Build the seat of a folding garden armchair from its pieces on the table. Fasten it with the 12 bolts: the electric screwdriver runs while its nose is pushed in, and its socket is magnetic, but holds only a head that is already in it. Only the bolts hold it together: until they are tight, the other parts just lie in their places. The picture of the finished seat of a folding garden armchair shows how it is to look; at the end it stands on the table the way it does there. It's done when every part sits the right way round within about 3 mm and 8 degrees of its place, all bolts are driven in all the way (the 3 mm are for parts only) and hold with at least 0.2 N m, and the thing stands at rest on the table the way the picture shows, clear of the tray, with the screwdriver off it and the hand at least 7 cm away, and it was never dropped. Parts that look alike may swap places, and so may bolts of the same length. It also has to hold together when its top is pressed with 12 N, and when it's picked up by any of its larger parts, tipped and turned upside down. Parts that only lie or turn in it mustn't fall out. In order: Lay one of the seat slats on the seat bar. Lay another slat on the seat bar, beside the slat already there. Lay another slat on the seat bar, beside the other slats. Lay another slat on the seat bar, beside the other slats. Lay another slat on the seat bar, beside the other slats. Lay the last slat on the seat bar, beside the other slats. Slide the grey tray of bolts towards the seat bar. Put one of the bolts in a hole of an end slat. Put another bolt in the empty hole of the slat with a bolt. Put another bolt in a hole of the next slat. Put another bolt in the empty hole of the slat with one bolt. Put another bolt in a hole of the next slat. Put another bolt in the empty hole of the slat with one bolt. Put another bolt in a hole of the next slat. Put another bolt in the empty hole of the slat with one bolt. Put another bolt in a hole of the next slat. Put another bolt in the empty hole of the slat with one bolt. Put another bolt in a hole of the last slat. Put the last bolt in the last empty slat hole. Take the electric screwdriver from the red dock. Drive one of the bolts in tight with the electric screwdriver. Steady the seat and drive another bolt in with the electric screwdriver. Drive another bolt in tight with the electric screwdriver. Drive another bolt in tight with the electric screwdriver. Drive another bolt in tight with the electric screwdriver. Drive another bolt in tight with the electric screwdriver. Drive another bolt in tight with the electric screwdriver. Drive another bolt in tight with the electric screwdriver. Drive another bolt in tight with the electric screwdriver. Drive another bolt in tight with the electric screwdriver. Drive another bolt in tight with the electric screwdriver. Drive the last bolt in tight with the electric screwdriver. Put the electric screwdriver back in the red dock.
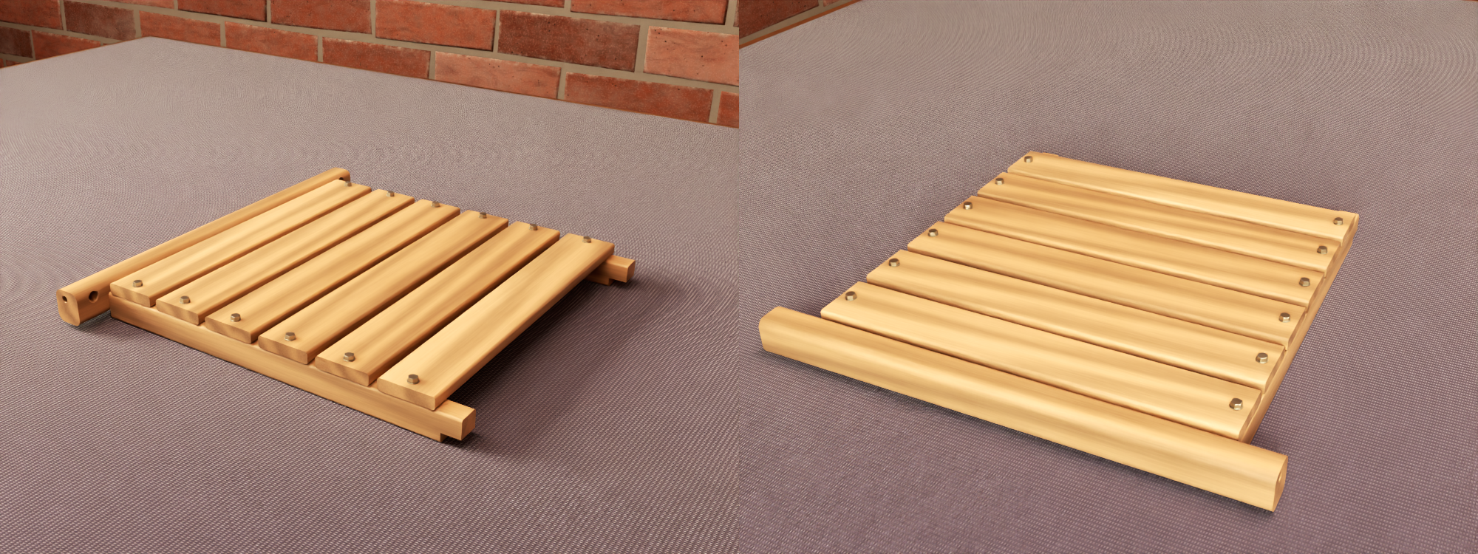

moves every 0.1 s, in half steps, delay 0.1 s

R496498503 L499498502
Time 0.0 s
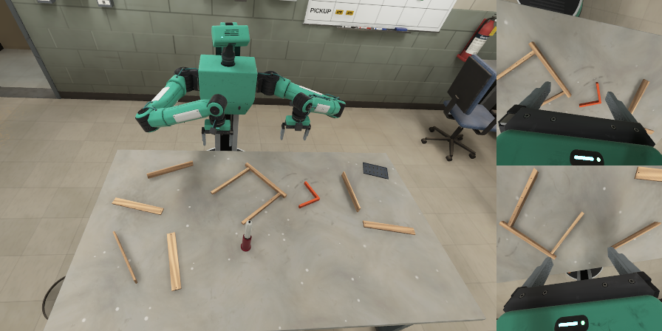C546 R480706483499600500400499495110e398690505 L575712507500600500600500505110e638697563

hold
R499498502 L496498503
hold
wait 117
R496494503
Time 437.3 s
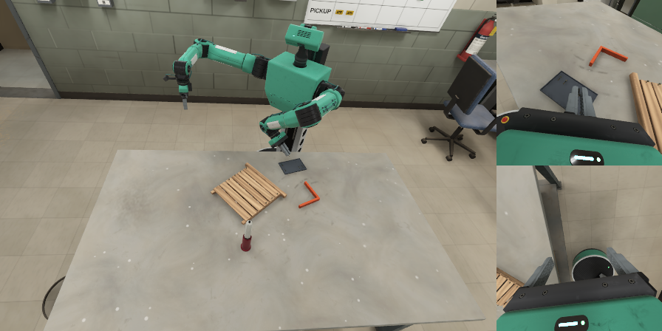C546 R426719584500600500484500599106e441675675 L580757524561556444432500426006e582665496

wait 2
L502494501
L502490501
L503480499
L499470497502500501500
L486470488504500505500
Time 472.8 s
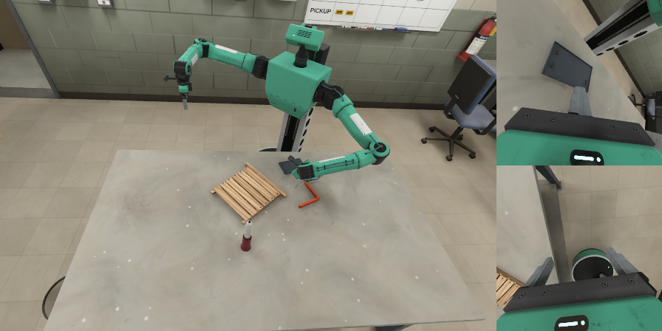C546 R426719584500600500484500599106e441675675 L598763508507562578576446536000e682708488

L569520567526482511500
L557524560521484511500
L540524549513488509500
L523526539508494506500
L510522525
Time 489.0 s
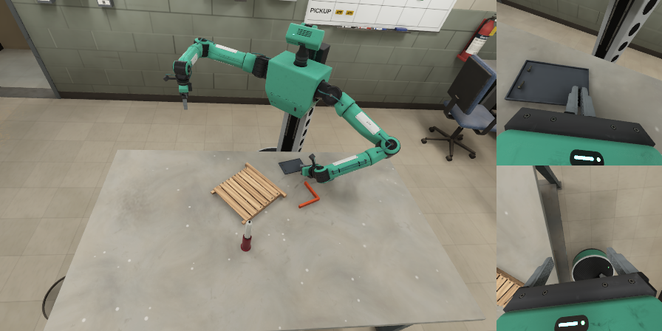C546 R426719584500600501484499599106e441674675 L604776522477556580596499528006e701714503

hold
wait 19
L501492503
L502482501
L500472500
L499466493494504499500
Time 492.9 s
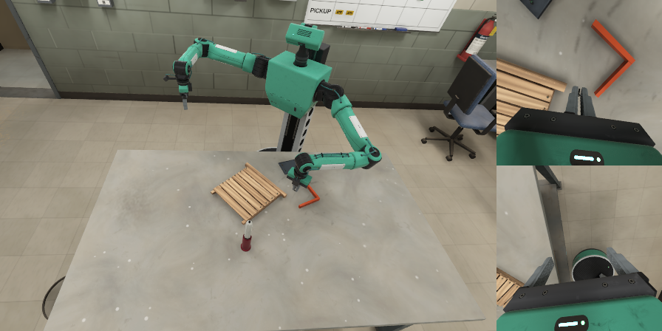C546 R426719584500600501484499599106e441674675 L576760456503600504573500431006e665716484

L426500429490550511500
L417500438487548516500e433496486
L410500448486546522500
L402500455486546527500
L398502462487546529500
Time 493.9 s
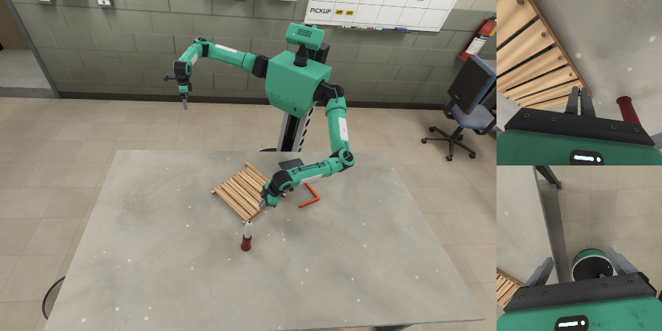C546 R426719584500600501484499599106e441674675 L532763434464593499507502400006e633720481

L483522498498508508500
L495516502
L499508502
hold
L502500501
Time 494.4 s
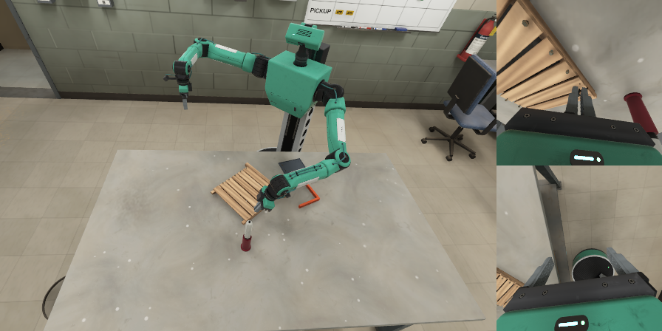C546 R426719584500600500484500599106e441674675 L530766433461592500504501400006e631722482

hold
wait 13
L504502502
L505506503
L504508502
L502506501
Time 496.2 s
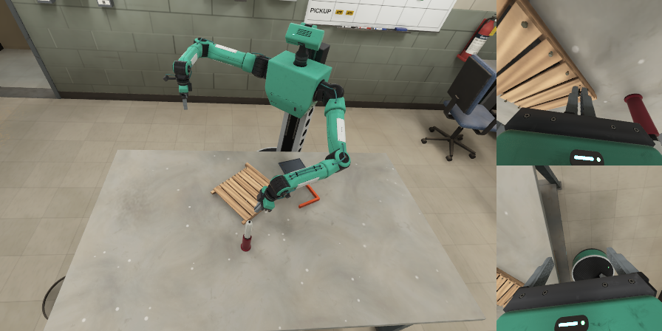C546 R426719584500600501484500599106e441674675 L530768433461592500504501400006e632723482

L502506501
L502506501
hold
L500500500
L500500500
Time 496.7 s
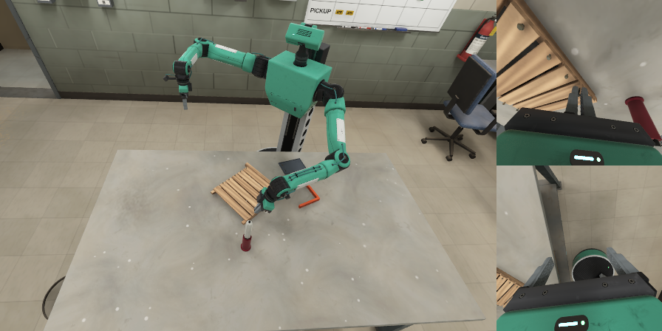C546 R426719584500600501484500599106e441674675 L530769433461592500504501400006e631723482

hold
L502500501
L502500501
L500500500
L500500500
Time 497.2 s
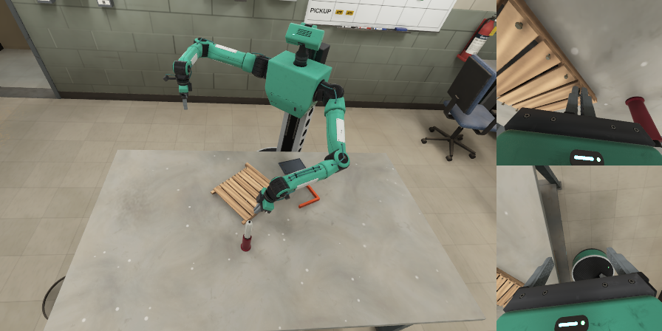C546 R426719584500600501484500599106e441674675 L529770433461592500504501400006e631723482

L502502501
hold
L504504502
hold
hold
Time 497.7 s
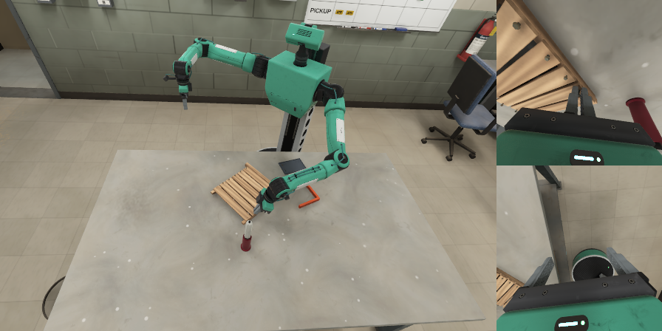C546 R426719584500600501484500599106e441674675 L529771433460592500504501400006e631724483

hold
hold
L504498502500500500514
L504498502500500500512
hold
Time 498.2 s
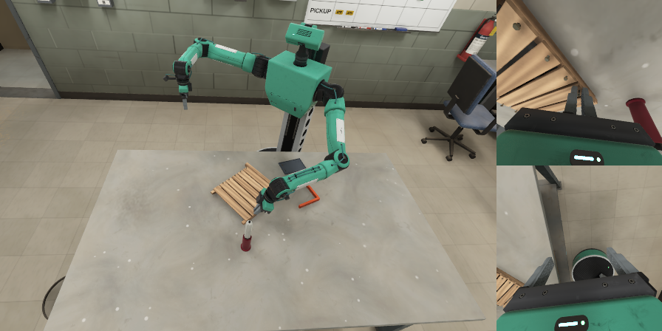C546 R426719584500600501484500599106e441674675 L530771433461592500504501400018e631724482

hold
L502496501
L502492501
L502488501
L502488501
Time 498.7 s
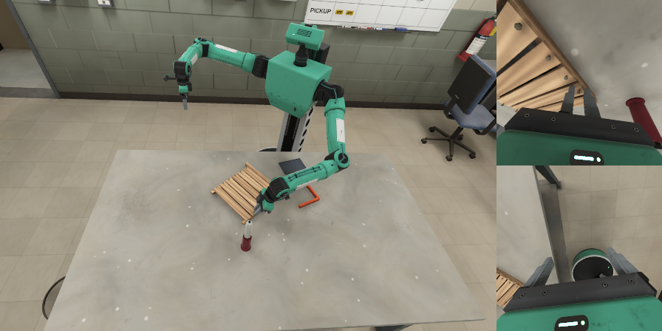C546 R426719584500600501484500599106e441674675 L530770433461592500504501400018e631723482

L502488501
hold
hold
hold
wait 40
L502492501
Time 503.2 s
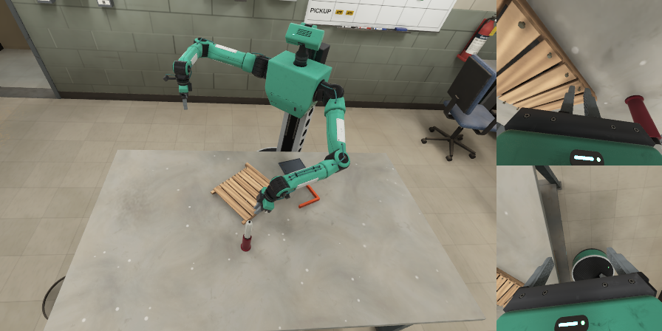C546 R426719584500600501484500599106e441674675 L530769433461592500504501400018e631723482

L502486501
L502470501
L502452501
L501430498
L503418499
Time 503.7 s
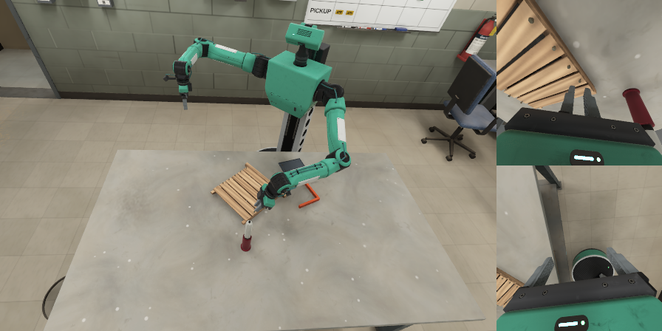C546 R426719584500600501484499599106e441674675 L530759433461592500504501400018e631719481

L502404501
L503398504
L507400508502498496500
L515408519506494492500e492450489
L525418535512488486500
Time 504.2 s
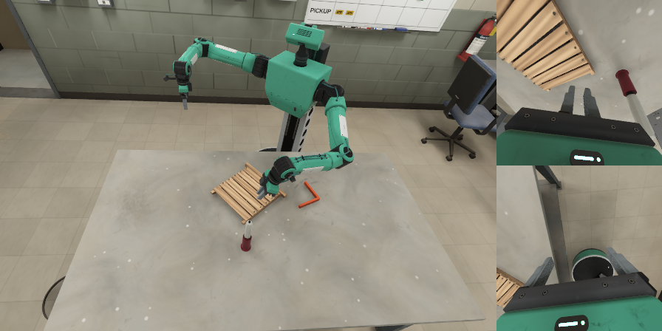C546 R426719584500600501484499599106e441674675 L531733435463593500506503400018e630708478

L536428552520482479500
L546436568527476473500
L552444578532472472482e503464495
L557456583537468472500e521454495
L558468584539466473500e531460496
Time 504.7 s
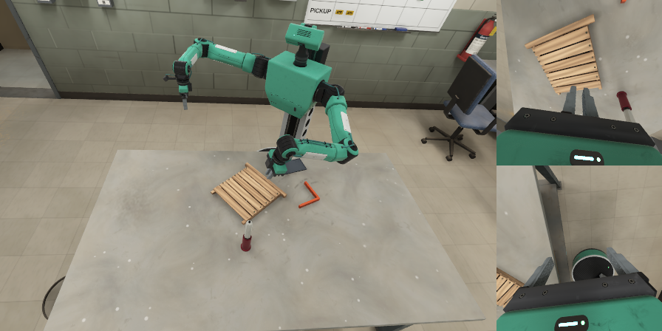C546 R426719584500600501484500599106e441674675 L543717453483597518532523408000e633697476

L557480587541462476500
L553490590545460478500
L553492590548458482500e547526504
L555494591548456484500
L553500590548454489500
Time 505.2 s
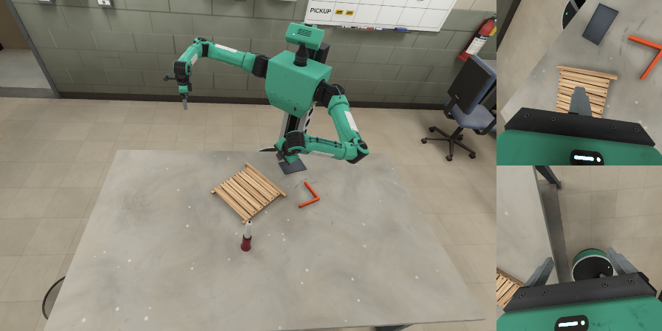C546 R426719584500600500484500599106e441674675 L558714479486584553570546446000e647699477

L550510591549452491500
L546520586548450493500e607534528
L542532580547450497500
L541544575545452500500
L540554567540454500500
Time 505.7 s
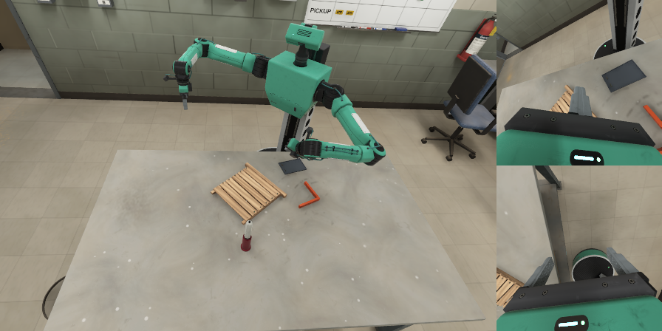C546 R426719584500600500484500599106e441674675 L569722501460558571584554503000e676708486

L530566551531462500500
L518576536521474502500
L509588518513486502500
L505596507506494501500
L504602500e498526508
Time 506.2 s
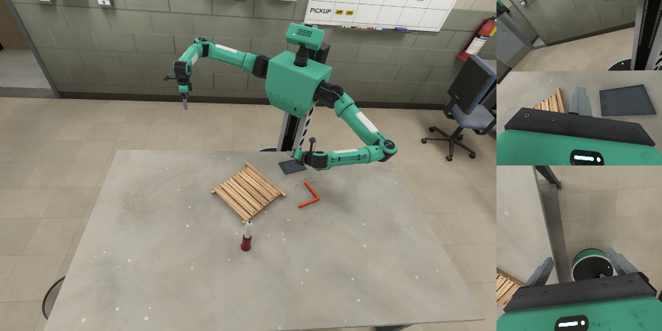C546 R426719584500600501484499599106e441674675 L573742507448548571581553525000e691712495

L504602500
L502596505
L499584511
L496566516
L497550519
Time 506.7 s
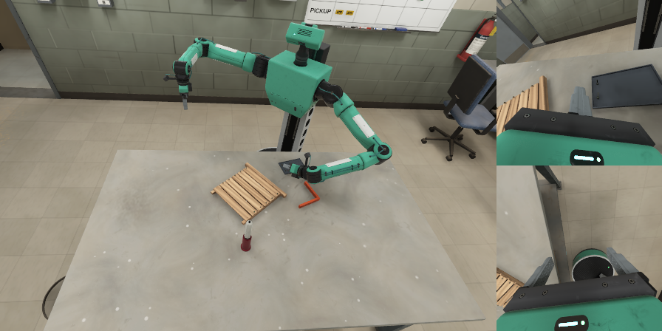C546 R426719584500600501484499599106e441674675 L572768509448547571581553525000e689721497

L498532517
L499518511
L500506504
hold
hold
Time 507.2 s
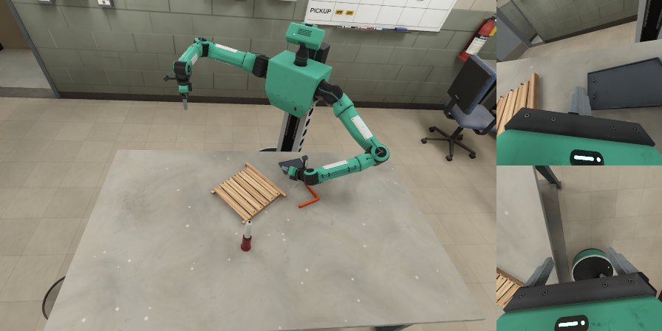C546 R426719584500600501484499599106e441674675 L572771511448548571581553525000e688723497

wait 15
L503500504
L511504505
L519508507500502500500
L516510508
L509510505500502500500
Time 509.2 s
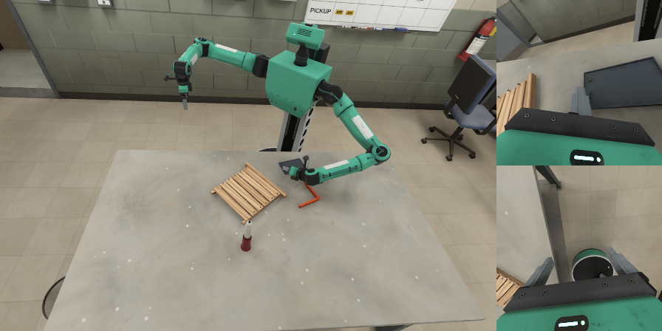C546 R426719584500600501484499599106e441674675 L575773512448548571581553524000e690722498

L505510503
L504508502
L504504502
L505500503
L507498504
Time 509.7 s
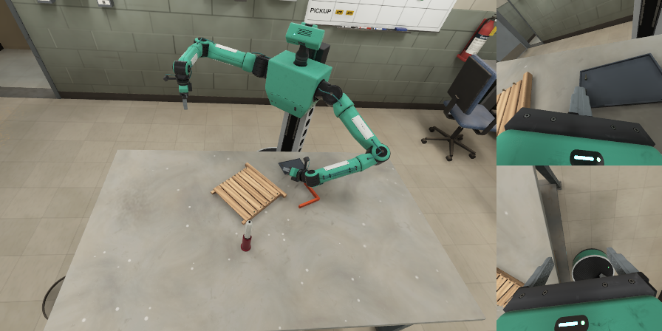C546 R426719584500600501484499599106e441674675 L576775512449548571582553523000e690723498

L507498504
L507498504
hold
hold
L502498501
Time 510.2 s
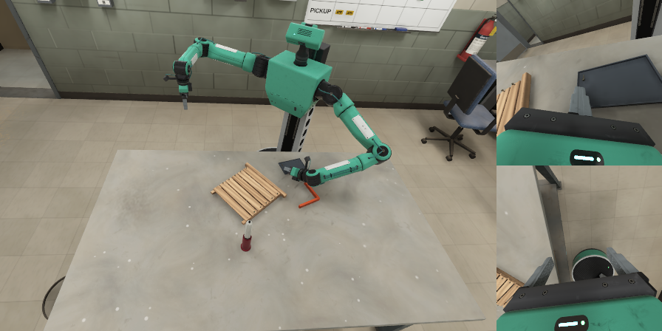C546 R426719584500600501484499599106e441674675 L577775513449548571582553523000e691722499

L502496501
L500492500
L500488500499498497500
L500490500500496491500
L500494500500494482500
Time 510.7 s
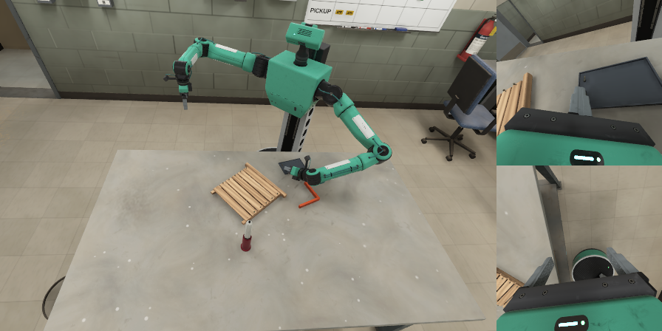C546 R426719584500600501484499599106e441674675 L577773513449549570583550525000e691721498

L502498501501492476500
L504502502504490475500
L504502502505490473514
L504500502506490474511
L504500502508492475500
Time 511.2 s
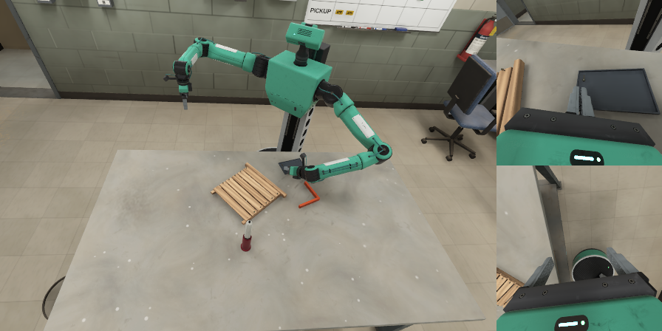C546 R426719584500600501484499599106e441674675 L577773513456558568590529534014e689719496

L505500503512492477500
L504498502514492478500
L504498502514492480500
L503498504514494482500
L503498504512496486500
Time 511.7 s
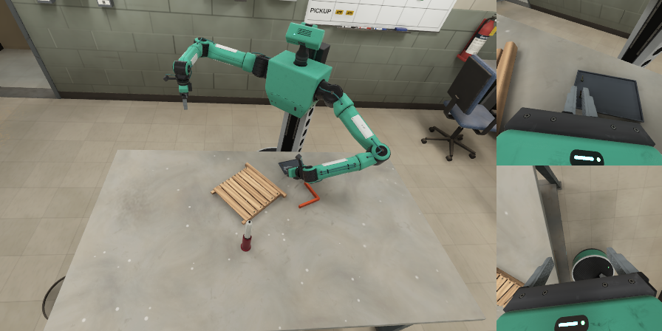C546 R426719584500600501484499599106e441674675 L578773513463558573591505542011e686720495

L504498502509496491500
hold
L502498501
hold
hold
Le502572532
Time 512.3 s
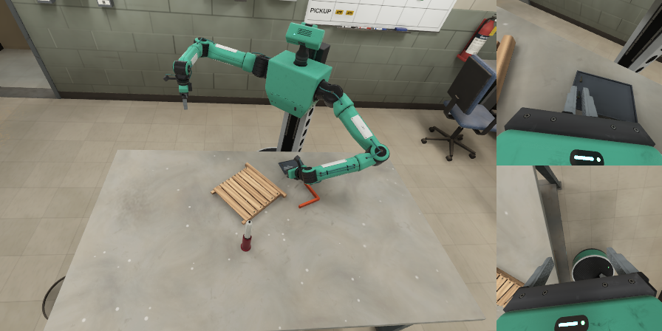C546 R426719584500600501484499599106e441674675 L578773513464556574590500544011e686720494

hold
hold
hold
hold
hold
hold
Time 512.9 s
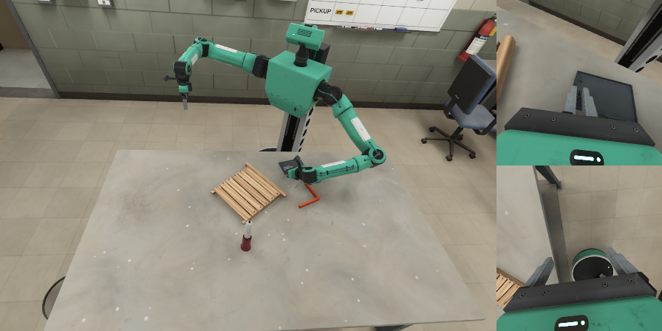C546 R426719584500600501484499599106e441674675 L578773513464556574590500544011e686729499

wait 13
L502500501
L504504502500498500500
L504506502
L504506502500498500500
L504506502
L502508501
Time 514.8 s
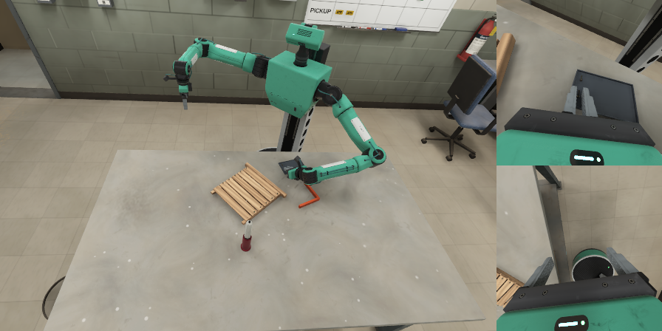C546 R426719584500600501484499599106e441674675 L578775513463556574589500545011e687729499

L502508501
L501506503
L501506503
L502504501
L502498501500500500489
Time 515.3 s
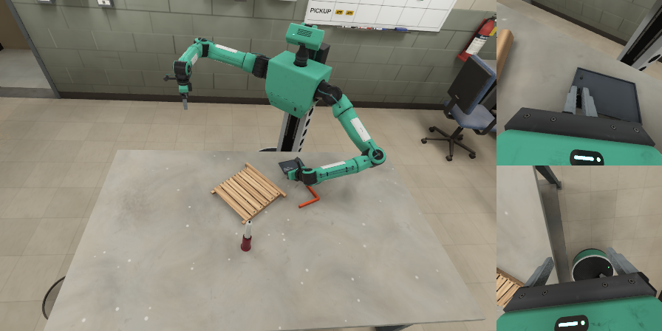C546 R426719584500600501484500599106e441674675 L578776513463556574589500545011e687729499

hold
hold
hold
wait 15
L501496503
L501490503
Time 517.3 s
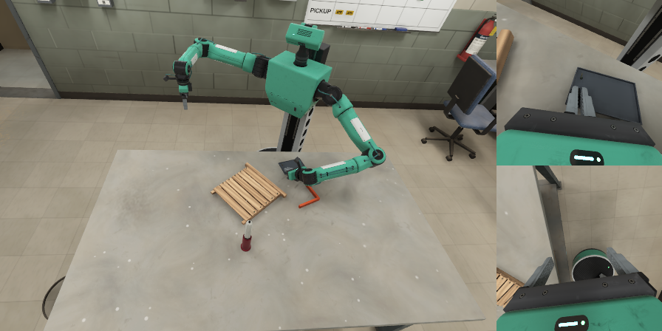C546 R426719584500600501484499599106e441674675 L578776514463556574589500545006e687729499

L500480500
L499470497
L492466489496504498500
L483464476489508495500
L469466460483512494500
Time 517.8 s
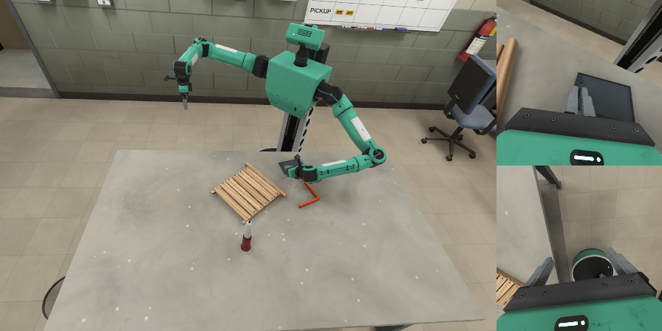C546 R426719584500600501484499599106e441674675 L576769511466559573591500542006e684728497

L455470443478516491500
L445472432472520488500
L440474424468522488500
L437478425467524490500
L433480432466524492500
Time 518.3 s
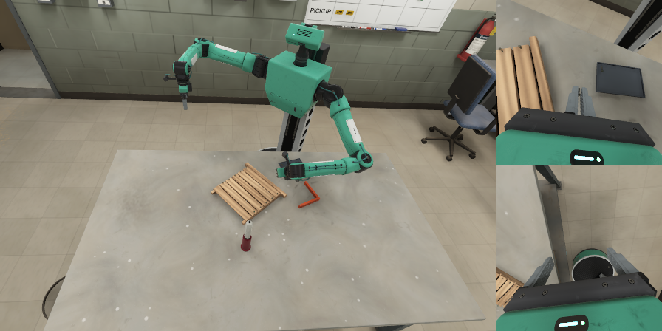C546 R426719584500600501484499599106e441674675 L562762492485578560597499525006e659727486

L426484438462524494500
L418492445460526495500e386468478
L411498450460526495500
L406502455459526497500
L405504458459528502500
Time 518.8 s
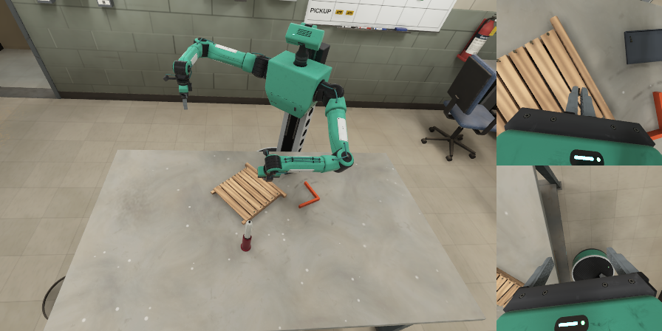C546 R426719584500600501484499599106e441674675 L536760476502596528600499499006e629719481

L404502460458528503500
L404500464459526506500
L402500473461526507500e411470516
L398502484461526510500
L396504497463526510500
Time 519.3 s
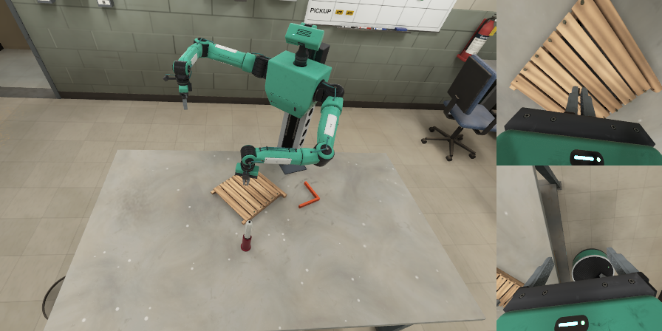C546 R426719584500600501484500599106e441674675 L509761468499600492597499475006e604711484

L394504505465526511500
L394500509464524513500
L404504512469522513500
L419512513476520512500e446498531
L442518509481516511500
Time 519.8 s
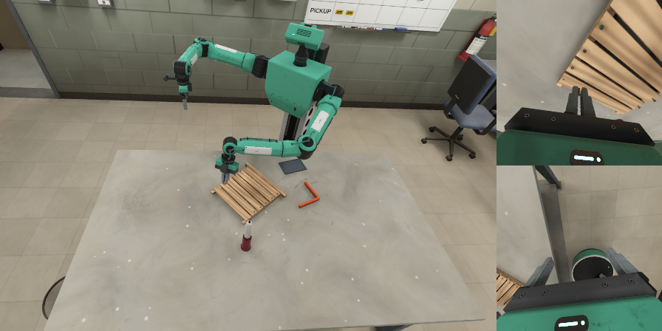C546 R426719584500600500484500599106e441674675 L483762470486593467590498457006e586709493

L466520505487510507500
L482520504
L495516502
L499510502
hold
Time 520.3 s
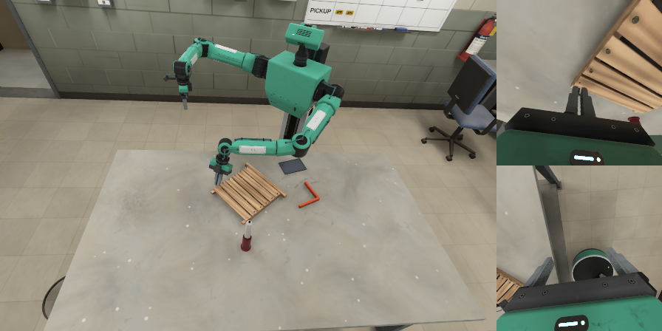C546 R426719584500600500484500599106e441674675 L479766471483592464589499454006e582711495

hold
L504498502
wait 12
L504498502
L505502503
L507506504
L505506503
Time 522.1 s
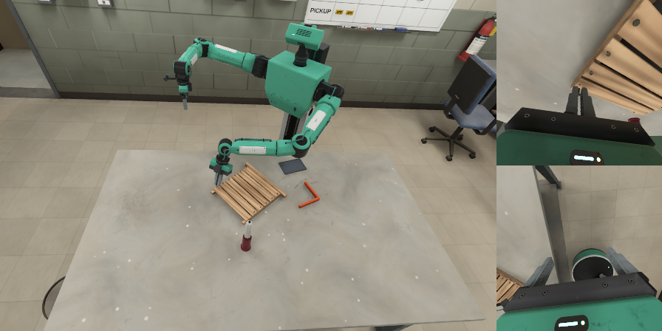C546 R426719584500600500484500599106e441674675 L480768472483592464589499454006e583712495

L504506502
L502506501
L502504501
hold
L503500499
